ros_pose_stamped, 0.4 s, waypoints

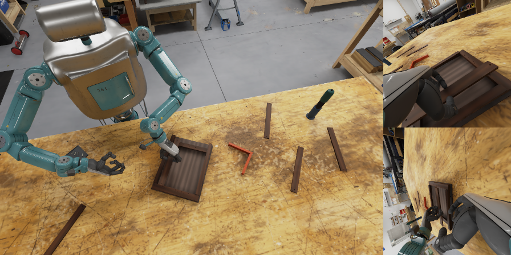R 495 -115 164, 8 96 25, 47 19 -87, 26, tips 16 19 106, 17 76 108, 6 43 74. L 573 77 56, 11 -23 -97, -73 -67 8, 14, tips 17 -27 107, 18 -66 107, 7 -45 63. Base. Camera 973 -25 961, -47 28 -84, 54 84 -3
right_pose: {position: {x: 0.4948, y: -0.1154, z: 0.1637}, orientation: {x: -0.600, y: -0.115, z: -0.215, w: 0.762}}
right_gripper: {position: 0.0257}
right_thumb: {thumb_x: 0.0165, thumb_y: 0.0187, thumb_z: 0.1064}
right_index: {index_x: 0.0166, index_y: 0.0756, index_z: 0.1077}
right_middle: {middle_x: 0.0065, middle_y: 0.0431, middle_z: 0.0741}
left_pose: {position: {x: 0.5730, y: 0.0771, z: 0.0557}, orientation: {x: 0.910, y: -0.394, z: 0.095, w: 0.086}}
left_gripper: {position: 0.0136}
left_thumb: {thumb_x: 0.0175, thumb_y: -0.0272, thumb_z: 0.1066}
left_index: {index_x: 0.0179, index_y: -0.0664, index_z: 0.1069}
left_middle: {middle_x: 0.0065, middle_y: -0.0453, middle_z: 0.0627}
base: {forward: 0.0000, left: 0.0000, turn_left: 0.000}

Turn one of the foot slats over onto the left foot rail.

right_pose: {position: {x: 0.4947, y: -0.1154, z: 0.1638}, orientation: {x: -0.598, y: -0.111, z: -0.217, w: 0.763}}
right_gripper: {position: 0.0265}
right_thumb: {thumb_x: 0.0164, thumb_y: 0.0194, thumb_z: 0.1062}
right_index: {index_x: 0.0161, index_y: 0.0764, index_z: 0.1070}
right_middle: {middle_x: 0.0065, middle_y: 0.0432, middle_z: 0.0734}
left_pose: {position: {x: 0.5738, y: 0.0777, z: 0.0506}, orientation: {x: 0.910, y: -0.395, z: 0.094, w: 0.084}}
left_gripper: {position: 0.0000}
left_thumb: {thumb_x: 0.0182, thumb_y: -0.0329, thumb_z: 0.1044}
left_index: {index_x: 0.0187, index_y: -0.0611, index_z: 0.1045}
left_middle: {middle_x: 0.0064, middle_y: -0.0446, middle_z: 0.0634}
